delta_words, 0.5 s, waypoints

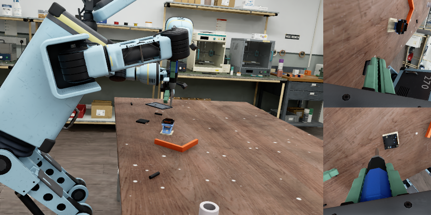R 65 162 1328, 0 100 0, -18 0 -98, 33. L 46 322 1509, -14 57 -81, -21 -81 -54, 2. Base. Camera 422, 2 23 97, 100 -7 0

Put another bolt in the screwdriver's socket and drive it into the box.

R up 1 near 1 tipaway 0 close 31 L right 10 near 60 tipnear 19 cw 20 tipright 35 close 1 B500500500
